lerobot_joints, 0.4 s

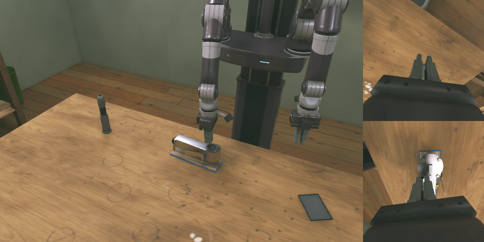R joints -19 43 56 57 7 23 96, 436 -46 111, -1 5 -100, 99 12 0, 8. L joints 19 32 41 102 -2 5 2, 352 290 172, 0 0 -100, -32 95 0, 13. Torso joints 852. Base. Camera 1330 327 861, -72 -40 -56, -48 88 -1
{"right_j1.pos": -19.3, "right_j2.pos": 43.2, "right_j3.pos": 56.3, "right_j4.pos": 57.3, "right_j5.pos": 7.1, "right_j6.pos": 22.7, "right_j7.pos": 95.6, "right_grip.pos": 9, "left_j1.pos": 18.9, "left_j2.pos": 32.2, "left_j3.pos": 40.6, "left_j4.pos": 101.7, "left_j5.pos": -1.6, "left_j6.pos": 5.4, "left_j7.pos": 1.7, "left_grip.pos": 13, "t1.pos": 851.7, "forward.pos": 0.0, "left.pos": 0.0, "turn_left.pos": 0.0}

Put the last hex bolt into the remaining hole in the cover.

{"right_j1.pos": -19.4, "right_j2.pos": 43.4, "right_j3.pos": 56.4, "right_j4.pos": 57.2, "right_j5.pos": 7.1, "right_j6.pos": 22.4, "right_j7.pos": 95.7, "right_grip.pos": 0, "left_j1.pos": 18.9, "left_j2.pos": 32.2, "left_j3.pos": 40.6, "left_j4.pos": 101.7, "left_j5.pos": -1.5, "left_j6.pos": 5.4, "left_j7.pos": 1.6, "left_grip.pos": 13, "t1.pos": 851.7, "forward.pos": 0.0, "left.pos": 0.1, "turn_left.pos": 0.0}
